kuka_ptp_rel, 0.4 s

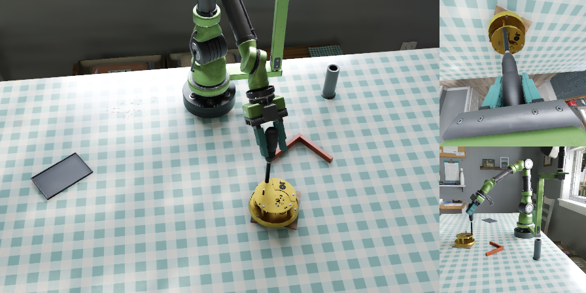R joints -25 -3 -8 125 -8 24 -2, 406 122 975, 58 17 -79, -26 97 2, 39. Camera 1229 -98 1974, -64 7 -76, 11 99 0

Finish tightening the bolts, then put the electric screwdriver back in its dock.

PTP_REL {A1 0.04, A2 -0.19, A3 -0.06, A4 -0.54, A5 -0.06, A6 0.84, A7 -0.47}
GRIP(29.0)
